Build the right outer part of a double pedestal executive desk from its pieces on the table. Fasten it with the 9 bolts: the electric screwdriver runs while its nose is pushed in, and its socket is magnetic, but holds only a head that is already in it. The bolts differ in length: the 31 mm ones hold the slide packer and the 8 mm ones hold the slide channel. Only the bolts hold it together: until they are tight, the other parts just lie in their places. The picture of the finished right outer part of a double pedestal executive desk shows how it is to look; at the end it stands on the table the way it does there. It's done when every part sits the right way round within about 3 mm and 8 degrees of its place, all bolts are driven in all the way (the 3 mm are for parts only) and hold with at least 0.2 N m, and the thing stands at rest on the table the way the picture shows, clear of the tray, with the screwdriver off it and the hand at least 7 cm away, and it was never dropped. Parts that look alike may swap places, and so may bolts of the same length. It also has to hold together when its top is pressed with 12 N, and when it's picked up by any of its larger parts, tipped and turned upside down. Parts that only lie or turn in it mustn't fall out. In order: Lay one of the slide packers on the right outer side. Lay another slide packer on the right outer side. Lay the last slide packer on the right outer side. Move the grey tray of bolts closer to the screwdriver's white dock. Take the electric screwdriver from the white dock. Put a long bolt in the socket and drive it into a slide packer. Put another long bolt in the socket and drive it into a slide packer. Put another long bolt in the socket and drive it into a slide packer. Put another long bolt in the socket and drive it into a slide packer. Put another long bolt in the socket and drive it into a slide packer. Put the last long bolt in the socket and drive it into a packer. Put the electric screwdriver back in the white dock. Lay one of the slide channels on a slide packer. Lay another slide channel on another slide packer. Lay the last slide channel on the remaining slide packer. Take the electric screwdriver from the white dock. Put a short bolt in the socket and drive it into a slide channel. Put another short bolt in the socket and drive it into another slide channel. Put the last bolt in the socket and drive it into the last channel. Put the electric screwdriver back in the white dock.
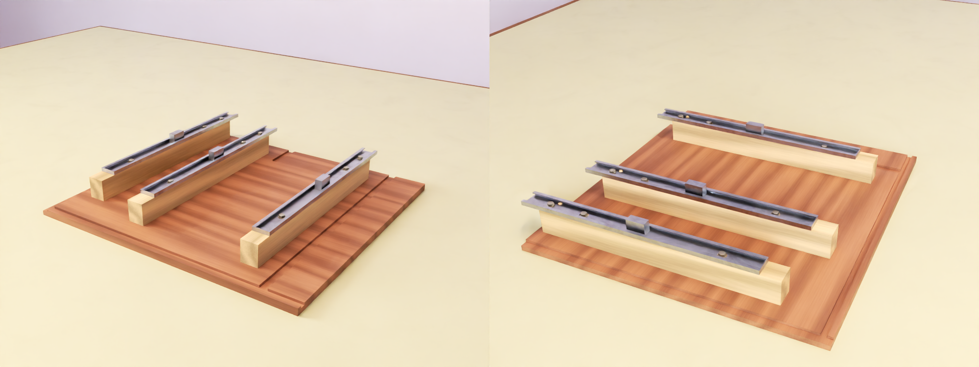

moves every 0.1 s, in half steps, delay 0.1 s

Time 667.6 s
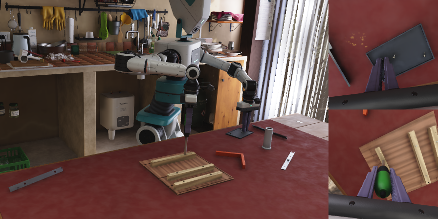C517 R534638625499600499497498400030e461566635 L626673731500600500411500454006e618598805

hold
hold
L500496500
L498490499
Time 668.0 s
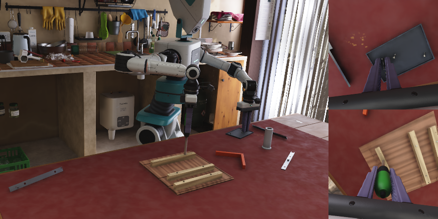C517 R534638625499600499497498400030e461566635 L626673731500600500411500454011e618598805

L497490501
L498494504
L498498505
L497500507
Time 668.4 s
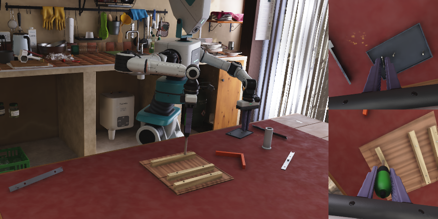C517 R534638625499600499497498400030e461566635 L626671731500600500411500454011e618597806

hold
hold
L498500499502500501497
L498500499502500501509
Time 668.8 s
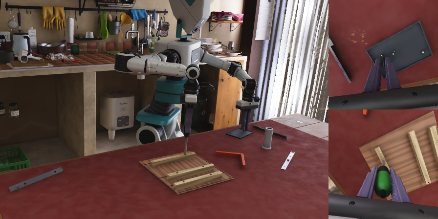C517 R534638625499600499497498400030e461566635 L625671732500600500411500454011e618597807

hold
hold
hold
hold
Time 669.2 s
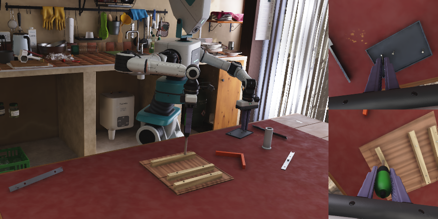C517 R534638625499600499497498400030e461566635 L625671732500600500411500454010e618597807

L500500500500500500497
hold
hold
L501502498
L501502498500500500505
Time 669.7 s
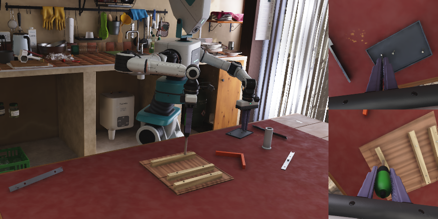C517 R534638625499600499497498400030e461566635 L625671732500600500411500453005e618597807

hold
hold
hold
hold
hold
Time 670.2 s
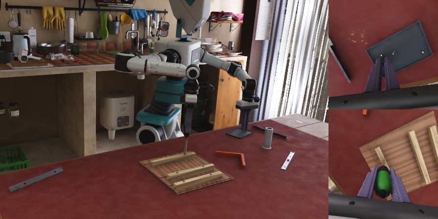C517 R534638625499600499497498400030e461566635 L625671732500600500411500454009e618597807

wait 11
L500502500500498500500
L500504500
L500506500500498500500
L502508501500496500500
L502510501
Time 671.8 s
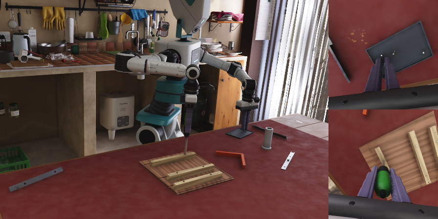C517 R534638625499600499497499400030e461566635 L625672733500600500412500452009e618598807

L500508500
L498506499
L499506497
L501504498
